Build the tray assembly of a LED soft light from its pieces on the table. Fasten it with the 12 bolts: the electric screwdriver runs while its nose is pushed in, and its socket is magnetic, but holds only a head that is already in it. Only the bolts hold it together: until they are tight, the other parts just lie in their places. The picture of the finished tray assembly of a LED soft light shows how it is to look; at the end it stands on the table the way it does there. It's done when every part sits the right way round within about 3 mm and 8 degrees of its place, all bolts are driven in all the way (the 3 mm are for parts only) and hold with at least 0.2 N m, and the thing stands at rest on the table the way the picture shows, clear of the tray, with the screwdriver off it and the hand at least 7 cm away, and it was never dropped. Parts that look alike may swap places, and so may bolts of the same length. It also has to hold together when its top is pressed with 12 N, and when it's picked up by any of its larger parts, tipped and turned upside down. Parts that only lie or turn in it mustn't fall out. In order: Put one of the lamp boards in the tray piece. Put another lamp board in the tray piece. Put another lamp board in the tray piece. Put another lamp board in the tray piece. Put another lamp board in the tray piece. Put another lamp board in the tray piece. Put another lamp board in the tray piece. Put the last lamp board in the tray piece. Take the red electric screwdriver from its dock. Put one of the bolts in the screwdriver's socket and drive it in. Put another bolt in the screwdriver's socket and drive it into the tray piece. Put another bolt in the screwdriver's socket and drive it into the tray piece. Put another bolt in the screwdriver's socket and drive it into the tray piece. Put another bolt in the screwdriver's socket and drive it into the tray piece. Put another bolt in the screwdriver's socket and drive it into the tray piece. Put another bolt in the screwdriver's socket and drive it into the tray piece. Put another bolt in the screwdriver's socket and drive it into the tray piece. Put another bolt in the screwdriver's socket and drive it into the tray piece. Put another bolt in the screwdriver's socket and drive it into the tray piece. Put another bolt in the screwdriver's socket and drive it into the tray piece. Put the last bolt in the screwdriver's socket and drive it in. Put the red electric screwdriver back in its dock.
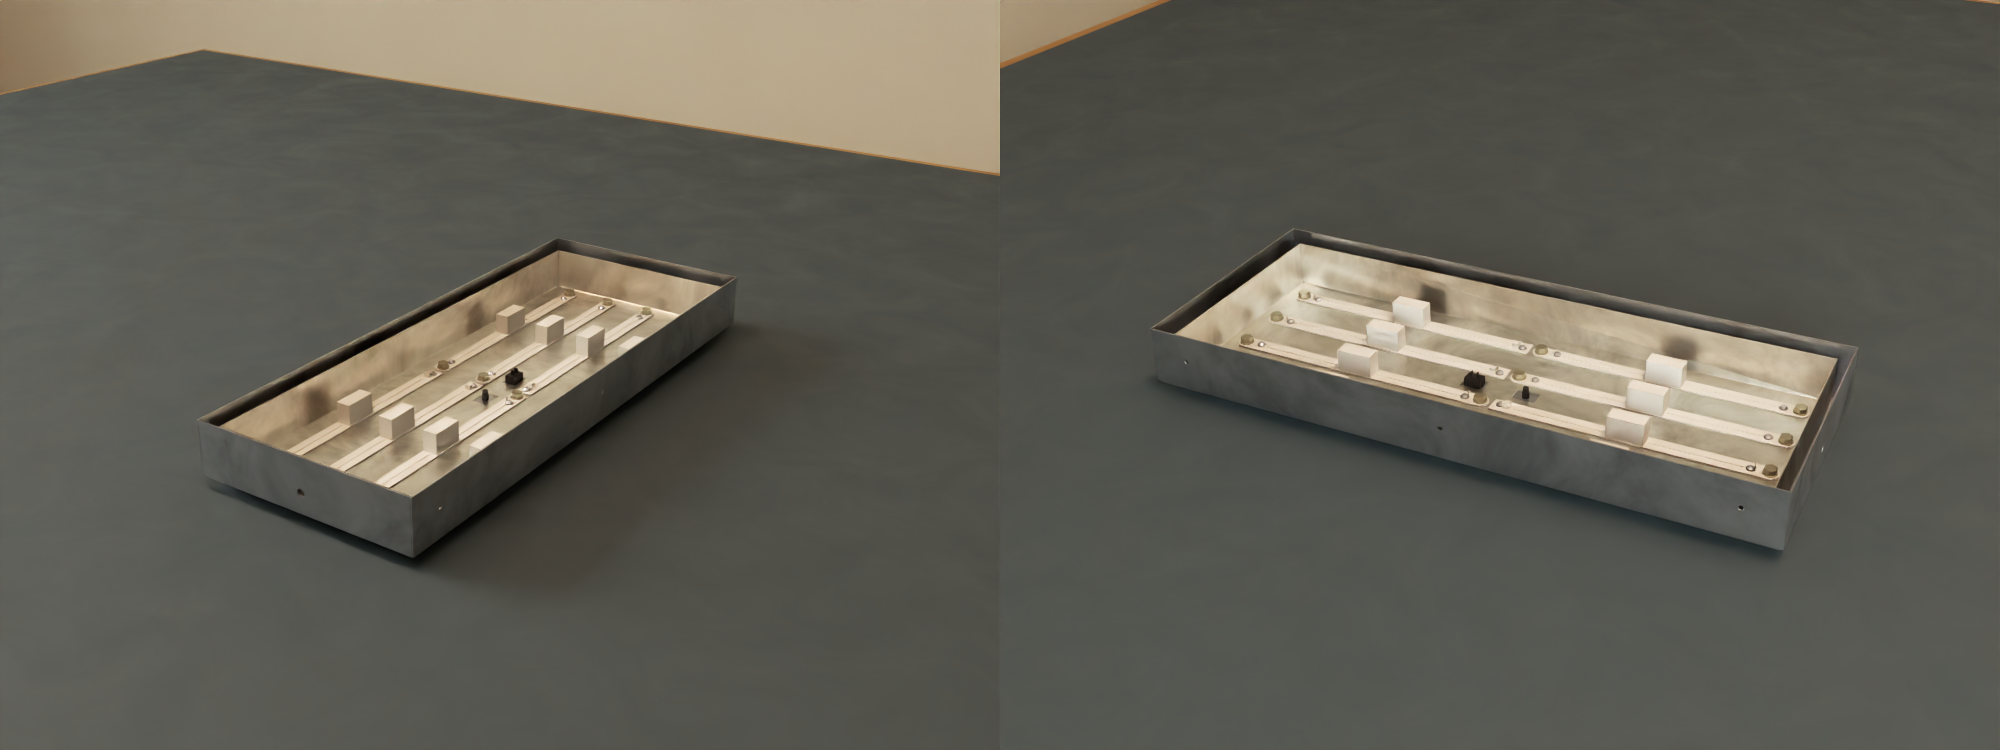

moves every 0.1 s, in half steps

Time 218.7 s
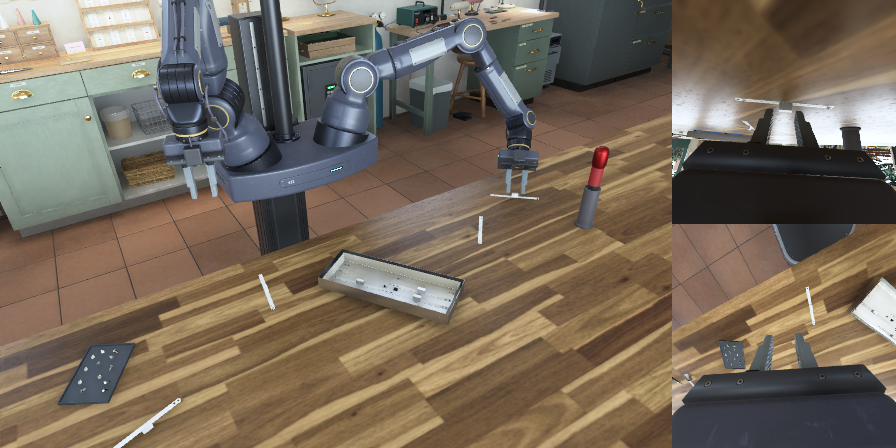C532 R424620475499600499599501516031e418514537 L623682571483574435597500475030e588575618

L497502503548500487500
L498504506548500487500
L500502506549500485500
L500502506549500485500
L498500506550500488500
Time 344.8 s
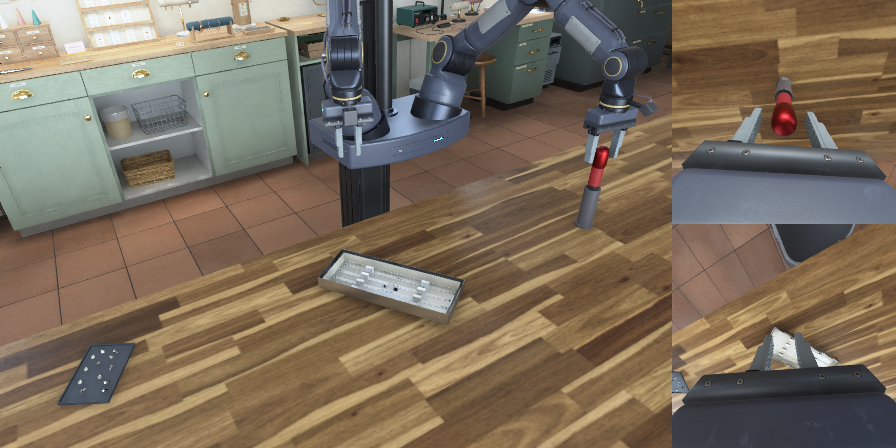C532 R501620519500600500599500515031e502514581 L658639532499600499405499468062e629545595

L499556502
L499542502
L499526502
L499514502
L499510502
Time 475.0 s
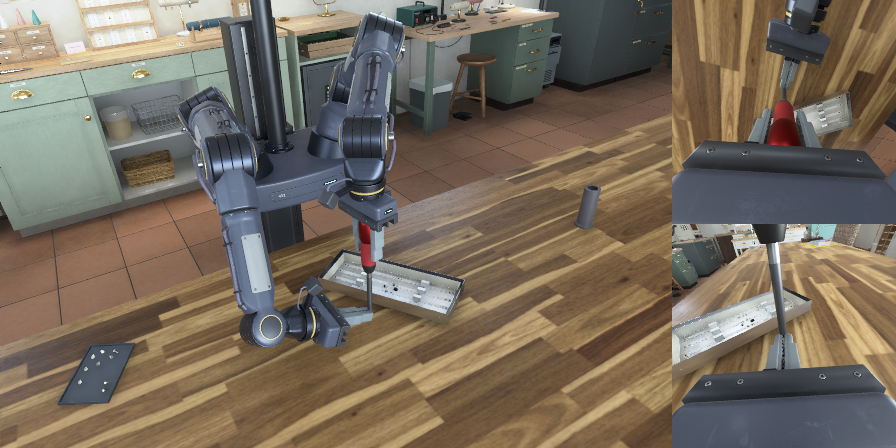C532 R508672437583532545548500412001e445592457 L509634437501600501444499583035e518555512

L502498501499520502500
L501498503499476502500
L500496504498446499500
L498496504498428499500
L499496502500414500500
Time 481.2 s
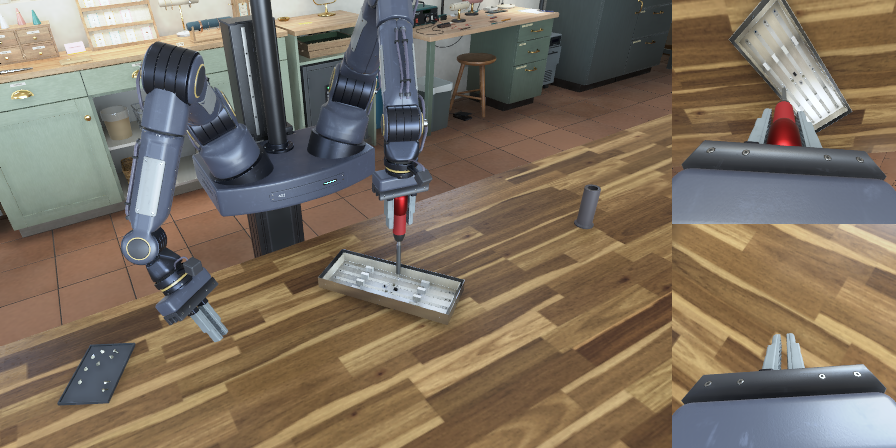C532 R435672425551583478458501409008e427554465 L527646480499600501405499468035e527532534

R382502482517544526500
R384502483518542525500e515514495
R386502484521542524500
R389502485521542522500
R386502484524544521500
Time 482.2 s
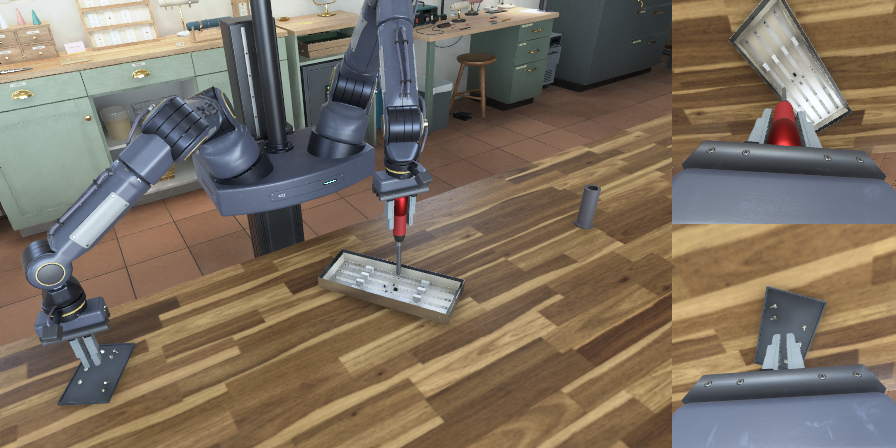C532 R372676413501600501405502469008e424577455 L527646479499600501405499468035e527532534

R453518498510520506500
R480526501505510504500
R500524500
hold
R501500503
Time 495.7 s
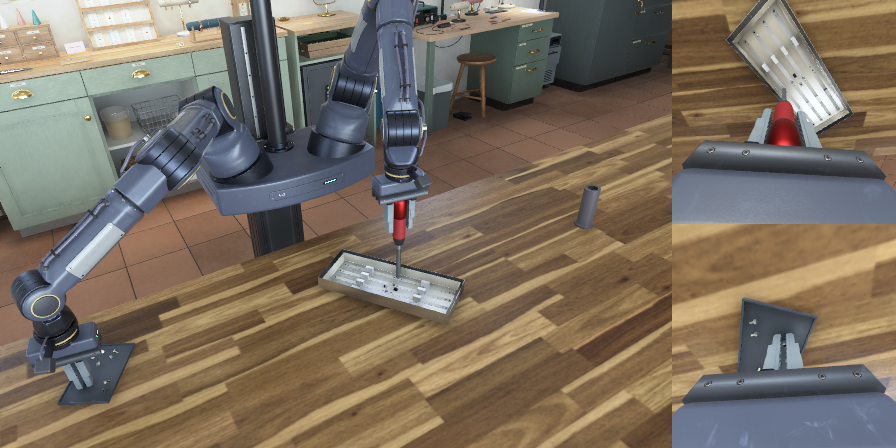C532 R369685409498600506406500466006e420588453 L527648479499600500405499468035e527533533

L500500500
hold
L500500500
hold
hold
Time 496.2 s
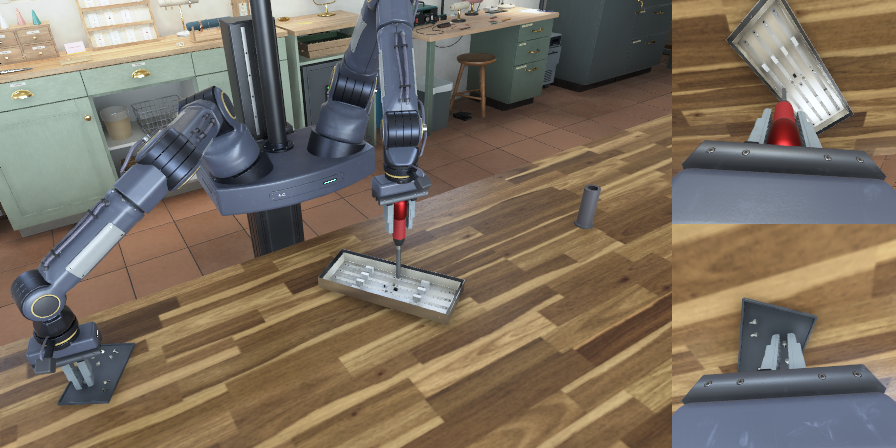C532 R369685409498600506406500466010e420588453 L527648479499600501405499468035e527533532

hold
R501500503
R501492503
R500482504500500500503
R498478510500500500503
R496482516500500500503
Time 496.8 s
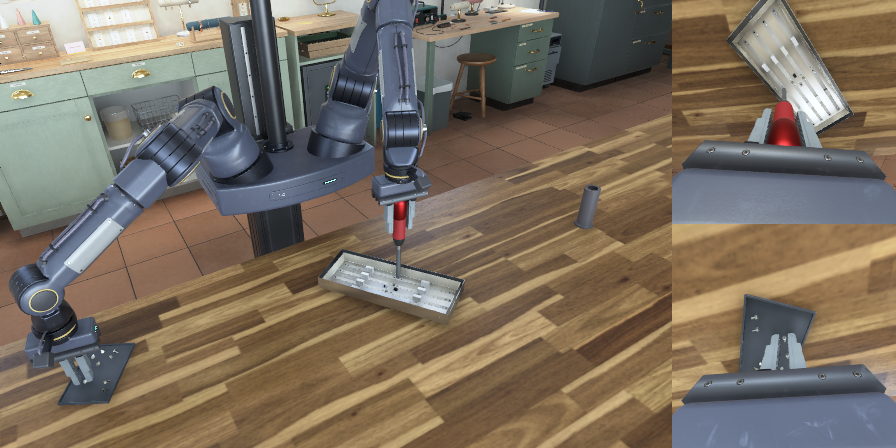C532 R369682410498600506406500466011e420586453 L527648479499600501405500468035e527533532

R495488517500500500497
R495490517
hold
R498496506
hold
hold
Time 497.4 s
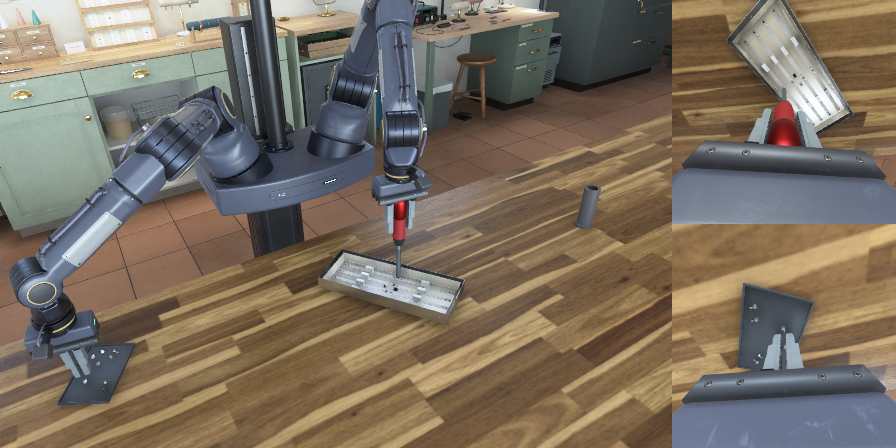C532 R368681413498600506406501466006e421584453 L527648479499600501405500468035e527533532

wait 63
R501500503 L499502502
R499508502500502500500 L499506502
R498514504500504500500e503520499 L501510503
R500516504 L501512503
R503512503 L502510501
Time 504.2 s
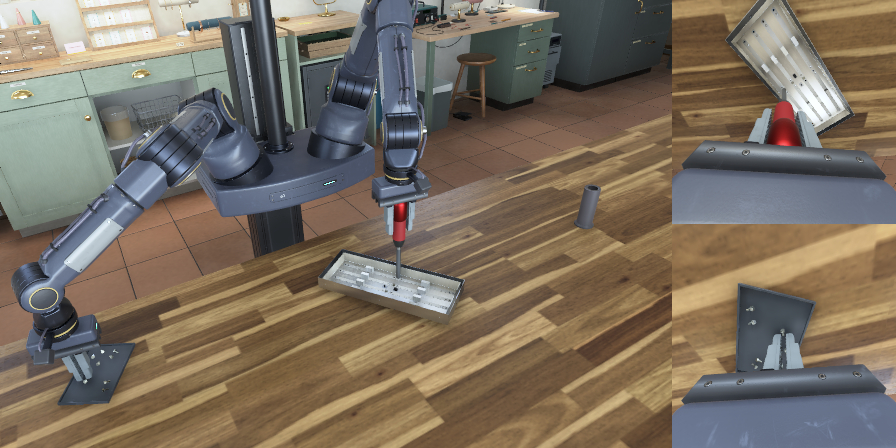C532 R368684413499600506405501468006e421587453 L527649479499600501405500468035e527534532

R501506503 L502510501
R501504503
hold
R502498501
hold
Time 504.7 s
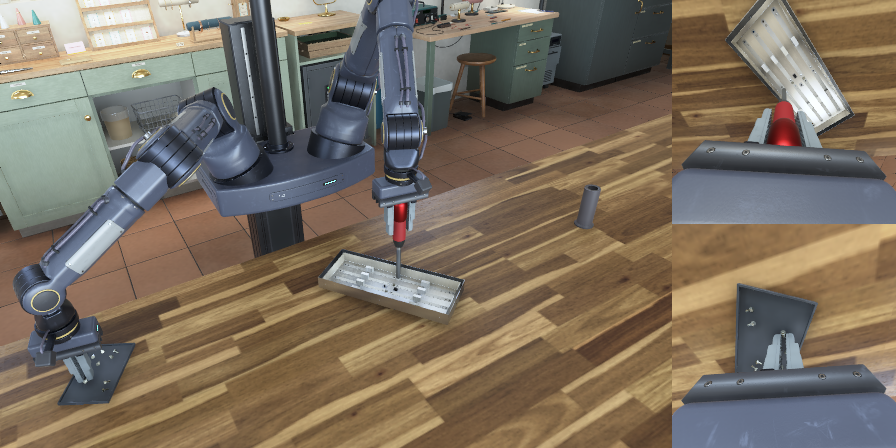C532 R368685413499600506405501468006e421587453 L527649479499600502405499468035e527535532

L498508504
L499510502
hold
hold
L501510503
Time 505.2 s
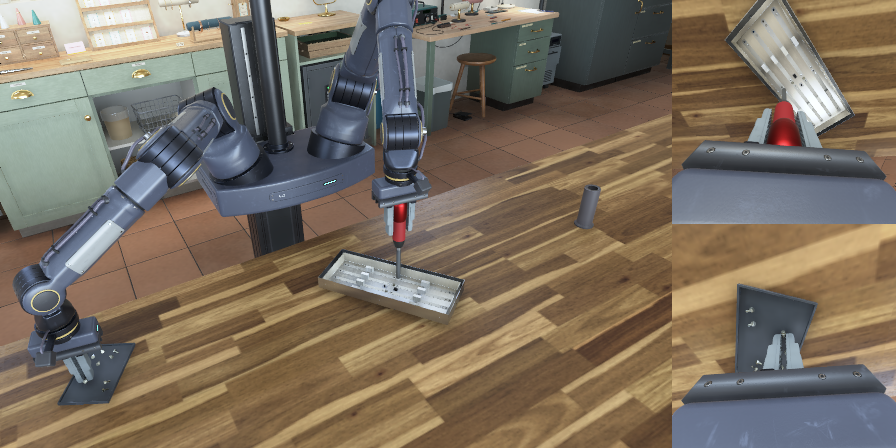C532 R368685413499600506405501468006e421587453 L527650479499600502405500468035e527535531

L501508503
hold
L500508504
hold
hold
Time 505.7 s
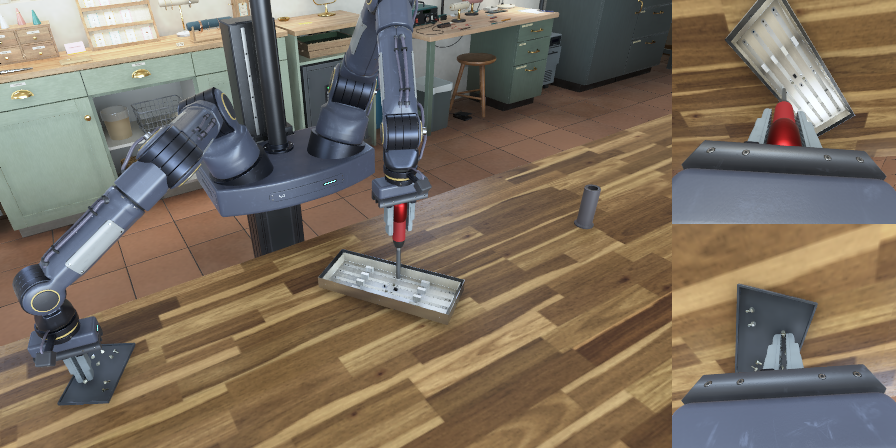C532 R368685413499600506405501468006e421587453 L527650479499600501405499468035e527535532

L501508503
hold
hold
L501508503
hold
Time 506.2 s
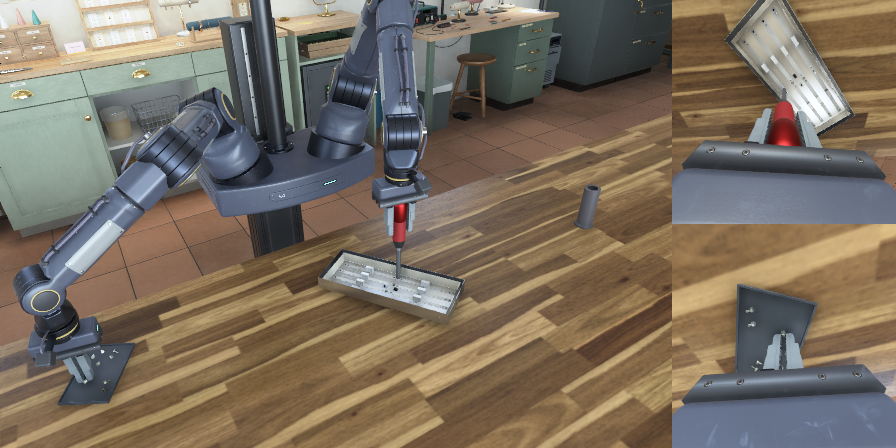C532 R368685413499600506405501468006e421587453 L527650479499600501405499468035e527535532

hold
hold
hold
hold
hold
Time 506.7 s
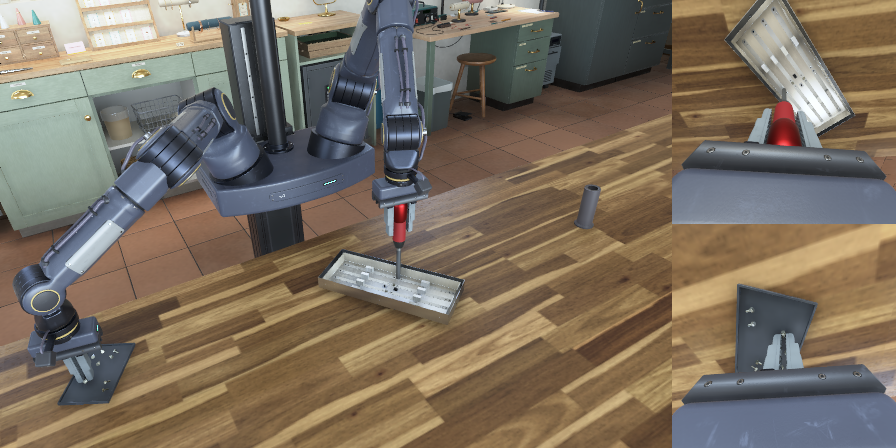C532 R368685413499600506405501468006e421587453 L527650479499600501405499468035e527535532

hold
hold
L500508500
hold
L501510503
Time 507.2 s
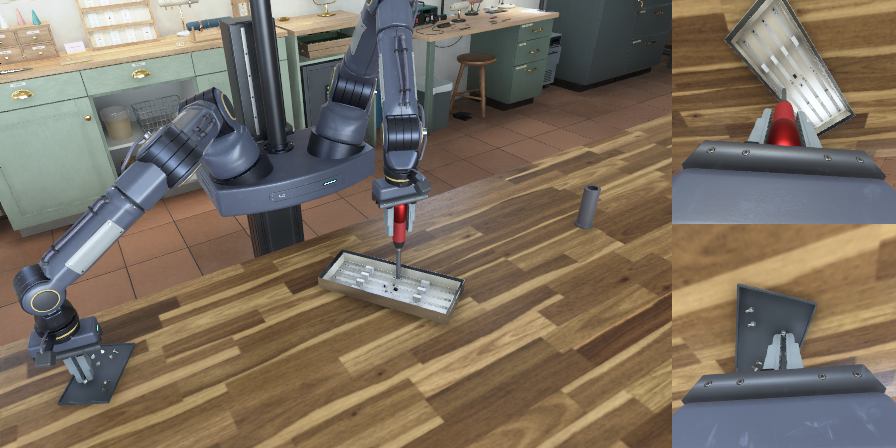C532 R368685413499600506405501468006e421587453 L527650479499600502405500468035e527535531

hold
L501510503
hold
hold
hold
L501506503
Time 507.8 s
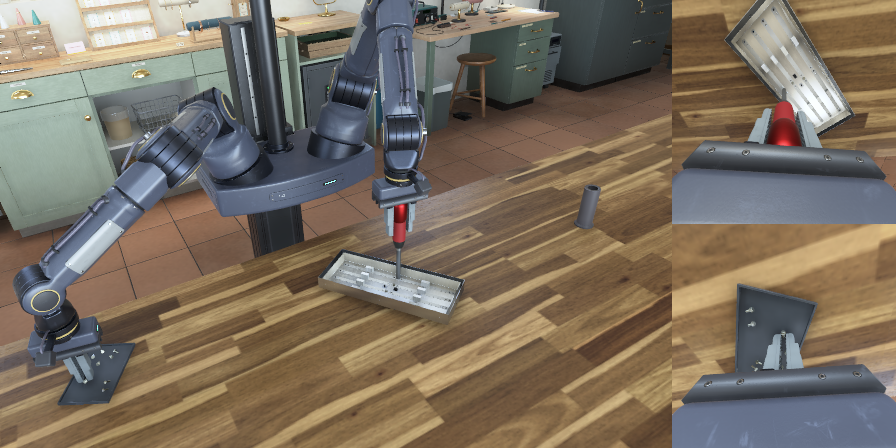C532 R368685413499600506405501468006e421587453 L527650479499600501405499468035e527535531

L501500503
L501492503
hold
hold
hold
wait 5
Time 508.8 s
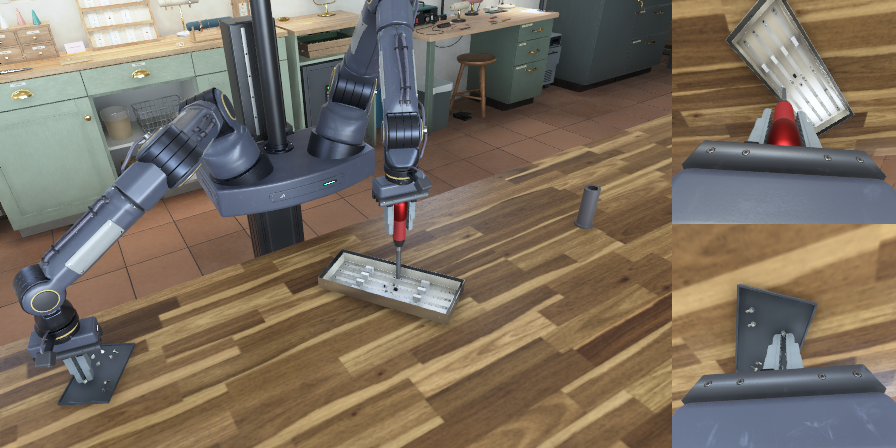C532 R368685413499600506405501468006e421587453 L527649479499600501405499468035e527534532

hold
hold
hold
hold
hold
hold
hold
R501500503
R499502502
hold
hold
R501502503
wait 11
R501500503500500500494
hold
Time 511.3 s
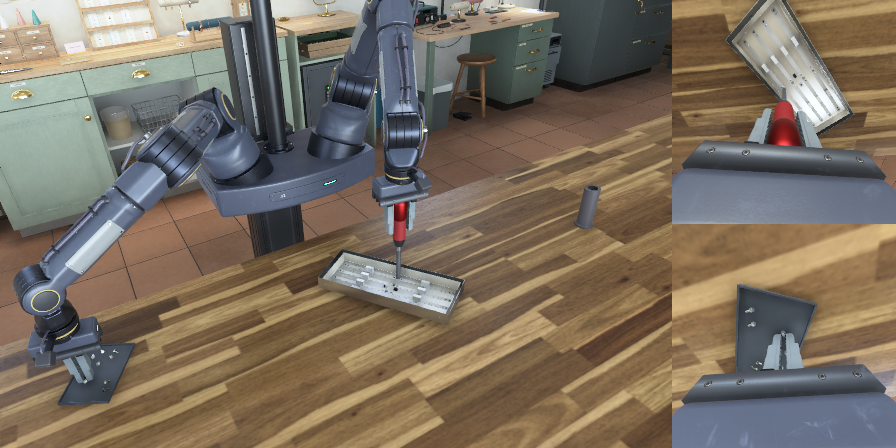C532 R368685413498600506405500468006e421587453 L527649479499600501405499468035e527534532

hold
hold
hold
hold
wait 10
R503496503
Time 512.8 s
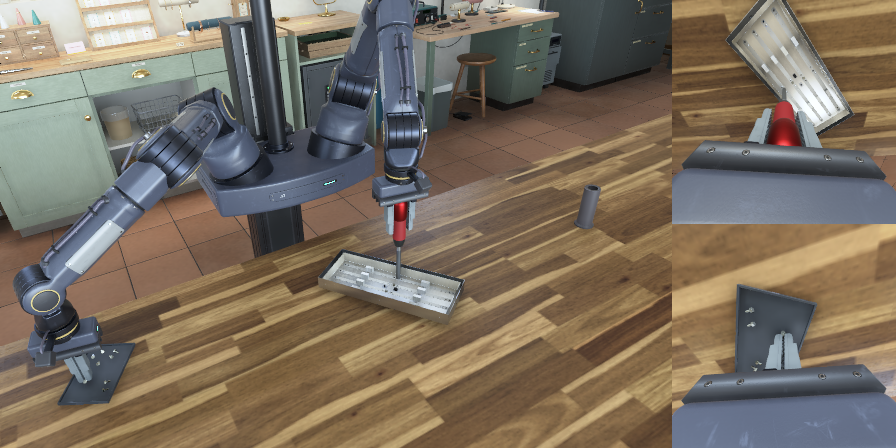C532 R368685413498600506405500468002e421587453 L527649479499600501405499468035e527534532

R505480504
R513464505496496498500
R542462508489486495500
R575470513482474491500
R596480518479466489500e542428524
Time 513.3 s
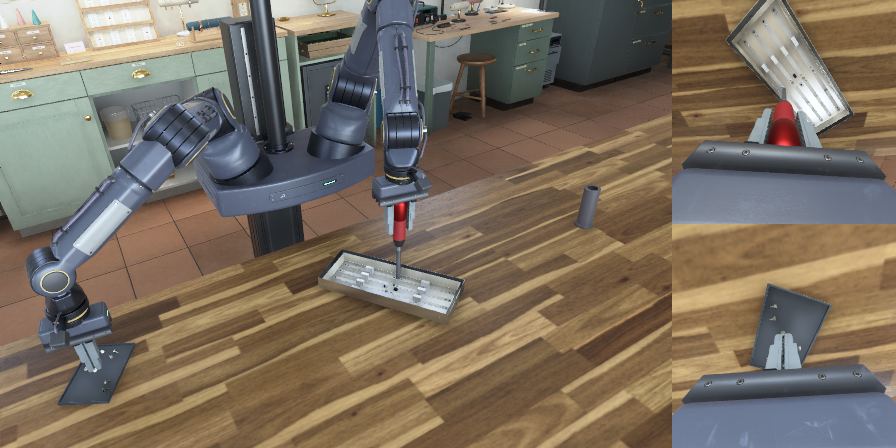C532 R376678414502600499409501458002e426576455 L527649479499600501405499468035e527534532

R607486518476462486500
R607490518476462484500
R608492520477460482500e503442525
R606492521478460480500
R610490521479460476500 L500500500501500498500
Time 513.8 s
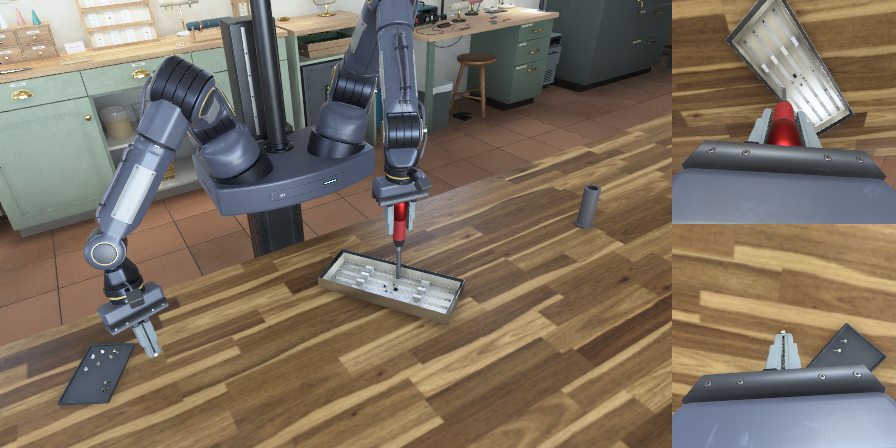C532 R405676419521596481430501428002e429559462 L527649479499600501405499468035e527534532

R612490522482460475500e486474514 L496500494506500496500
R611490519484460476500 L493500486514500493500
R612490517485460474500 L486502475522502487500
R611490519485460472500e495504496 L482504469528502485500
R609492523488462471500 L480506468528500483500
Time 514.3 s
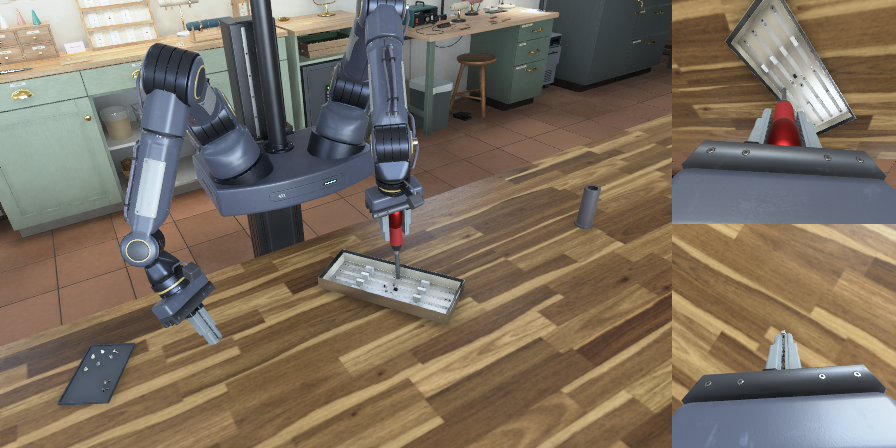C532 R435674425550584480461501408002e427555465 L524649473507598518406512470035e519541522

R611492525492462471500 L483508474526500485500
R612492526493460469500e512528487 L485506479520500487500
R611492525495462470500 L491504485515500491500
R613494524497462471500 L497498492509500495500
R612494522499462471500 L501488498505500498500
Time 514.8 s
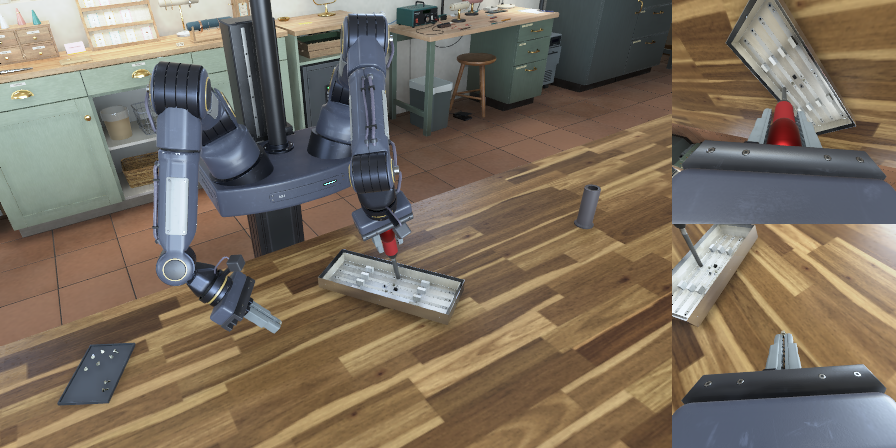C532 R465672431575566498497501400002e430562461 L521651468517592535408527473035e511553512

R608494520501462472500e531552482 L502472501500500500500
R602494520502464473500 L499458497495500502500
R604494521505464472500 L489444478489500506500
R603496518507464473500 L479440455483500510500
R600496515508466475500e542580491 L469446427476500512500
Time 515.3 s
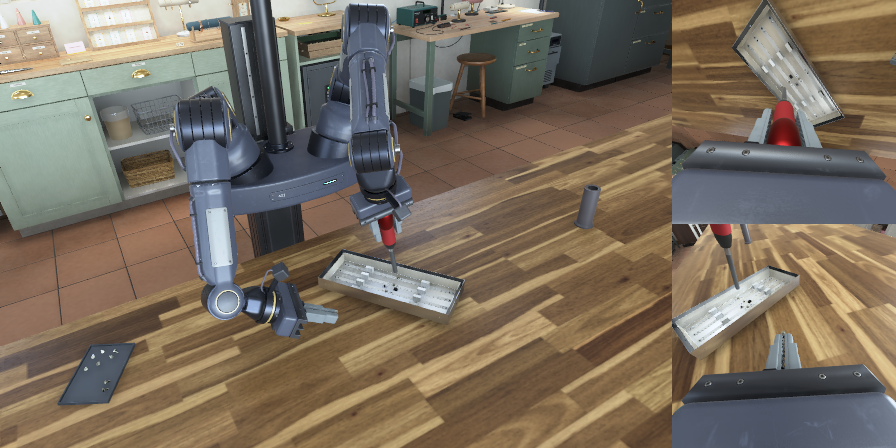C532 R490671435585547525528501404002e438577457 L519641464514594531407523472035e512549515

R588496512506472479500 L464456412472500515500
R565498509505478483500 L460460406470500516500
R536500506505488489500 L465464417472500515500
R516500504502494494500 L471472434477500510500
L480484453484500508500
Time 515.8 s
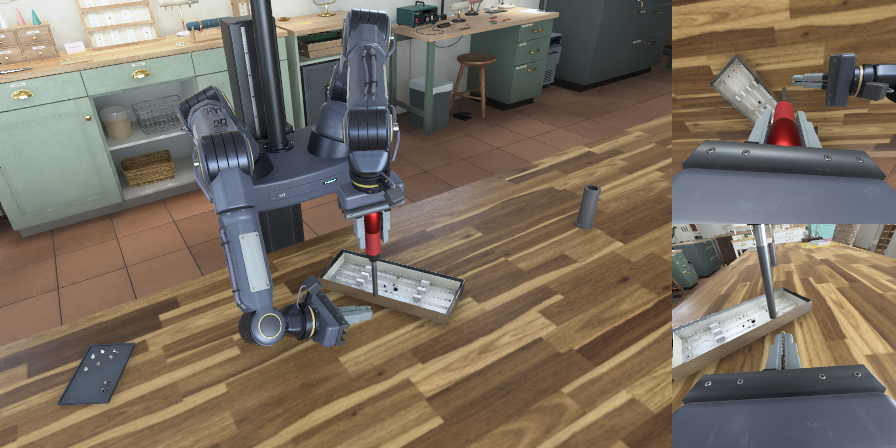C532 R507671437583532545548500412002e444591457 L510631440501600506405503468035e512552512

L489500474490500504500
L497512492495500502500
hold
L501500503
hold
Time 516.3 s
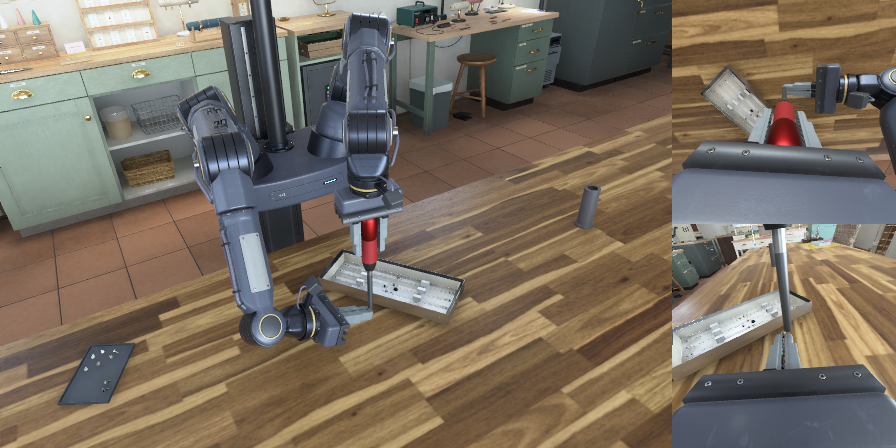C532 R507671437583532545548500412002e444591457 L508632436499600501405499468035e512553511

hold
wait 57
L499498508
L497500512
L497500512
L499502508502500501500
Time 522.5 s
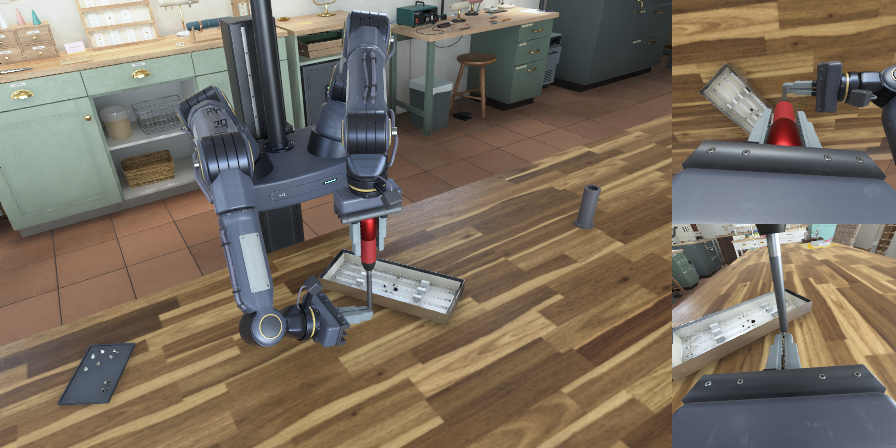C532 R507671437583532545548500412002e444591457 L508633437499600501405499468035e512552512

R499496502
L500500504500502500500
L500498504500510500500
R501498503 L501498503500522500500
L502500501500542500500
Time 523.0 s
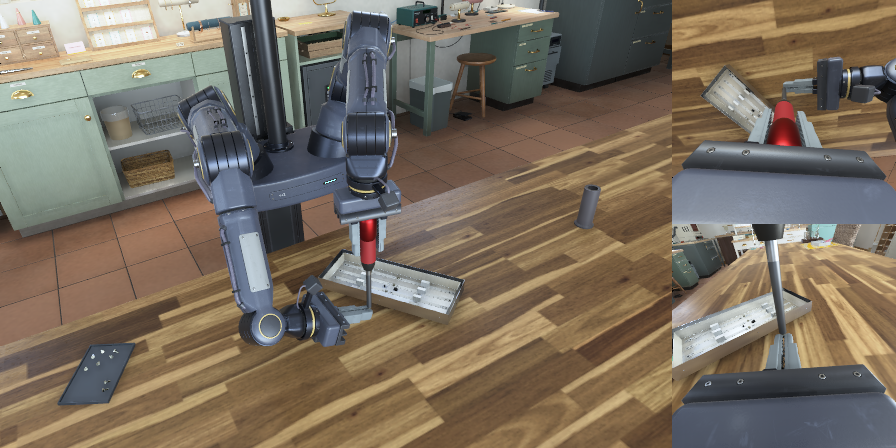C532 R507671437583532545548500412002e444591457 L508633438499600502403499476035e512553512

L503500503500562500500
L501500503500578500500
L500498504500588500500
L498498504500592500500
L498498504500592500500
